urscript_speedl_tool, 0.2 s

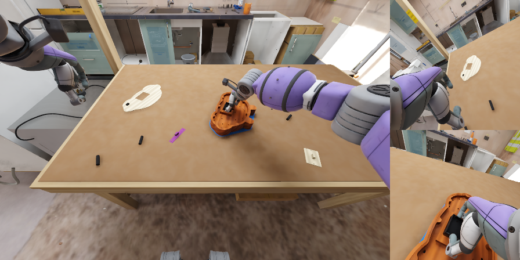R 165 441 519, -27 96 -1, 37 11 92, 27, tips 17 19 107, 16 78 108, 6 44 64, -10 42 57. L -290 211 298, 0 100 0, 35 0 -94, 30, tips 16 -15 107, 16 -78 108, 6 -44 74, -10 -40 66. Base. Head 0 50. Camera 1244, 0 77 64, 100 0 0

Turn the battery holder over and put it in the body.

speedl(in_tool([-0.003, -0.003, 0.003, -0.01, -0.16, 0.01]), a=5) # right
rq_move(222) # right
set_thumb([0.000, 0.000, 0.000]) # right
set_index([0.000, 0.000, 0.000]) # right
set_middle([0.000, 0.000, 0.000]) # right
set_ring([0.000, 0.000, 0.000]) # right
speedl(in_tool([0.000, 0.000, 0.000, 0.00, 0.00, 0.00]), a=5) # left
rq_move(175) # left
set_thumb([0.000, 0.000, 0.000]) # left
set_index([0.000, 0.000, 0.000]) # left
set_middle([0.000, 0.000, 0.000]) # left
set_ring([0.000, 0.000, 0.000]) # left
set_base([0.000, 0.000, 0.00])
set_head([0.00, 0.00])
